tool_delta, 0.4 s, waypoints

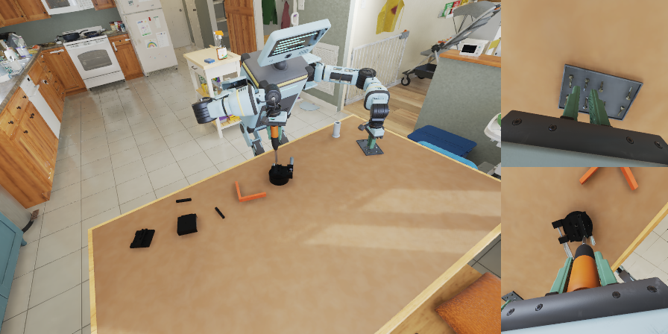R 49 621 975, 1 100 0, -96 1 26, 36. L 578 820 1115, 0 100 0, -4 0 100, 17. Base. Camera 1617, -7 63 77, 99 11 0

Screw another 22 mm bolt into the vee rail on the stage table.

R501500504500500500490 L500500500 B500501500
